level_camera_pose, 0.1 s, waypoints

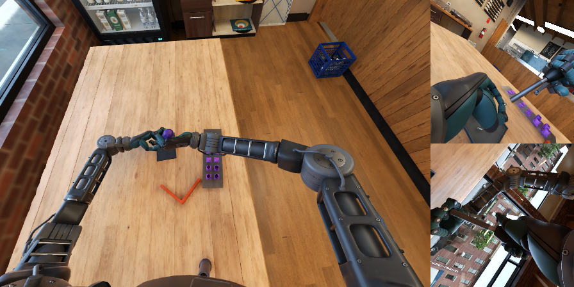R -222 480 283, -74 -18 65, -63 -17 -76, 0, tips 65 95 79, 21 37 82, 5 31 70, -11 37 72. L -247 634 274, 86 33 -39, -42 5 -90, 0, tips 18 -40 106, 19 -52 107, 7 -45 63, -10 -43 56. Base. Head 7 66. Camera 702, 0 91 41, 100 0 0
R445620321426482565437483424000t500500500i500500500m500500500r500500500 L438658318586533461458505410000t500500500i500500500m500500500r500500500 B500500500 E500500

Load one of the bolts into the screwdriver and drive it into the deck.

R443622321426483565437483424000t499500501i501501496m500502496r500501496 L438658318587533462458505409000t501496498i501505496 E497500
